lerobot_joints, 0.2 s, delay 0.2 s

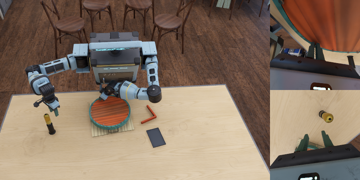R joints 116 71 -70 106 -86 107 -100, 456 -414 247, -1 0 -100, -71 -71 1, 44. L joints 111 4 -102 123 76 -51 4, 214 -127 95, -27 -46 -85, 89 -45 -3, 6. Torso joints 389. Base. Camera 1505 -17 1495, -70 8 -71, 9 100 3
{"right_j1.pos": 115.6, "right_j2.pos": 71.4, "right_j3.pos": -70.2, "right_j4.pos": 106.1, "right_j5.pos": -85.8, "right_j6.pos": 107.2, "right_j7.pos": -100.0, "right_grip.pos": 40, "left_j1.pos": 110.9, "left_j2.pos": 4.1, "left_j3.pos": -101.9, "left_j4.pos": 123.1, "left_j5.pos": 76.4, "left_j6.pos": -51.4, "left_j7.pos": 4.3, "left_grip.pos": 5, "t1.pos": 388.9, "forward.pos": 0.0, "left.pos": 0.0, "turn_left.pos": 0.0}

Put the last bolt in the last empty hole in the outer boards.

{"right_j1.pos": 115.6, "right_j2.pos": 71.4, "right_j3.pos": -70.2, "right_j4.pos": 106.1, "right_j5.pos": -85.8, "right_j6.pos": 107.2, "right_j7.pos": -100.0, "right_grip.pos": 40, "left_j1.pos": 110.7, "left_j2.pos": 4.2, "left_j3.pos": -102.1, "left_j4.pos": 123.3, "left_j5.pos": 75.9, "left_j6.pos": -51.3, "left_j7.pos": 4.4, "left_grip.pos": 0, "t1.pos": 388.8, "forward.pos": -0.1, "left.pos": 0.2, "turn_left.pos": 0.0}
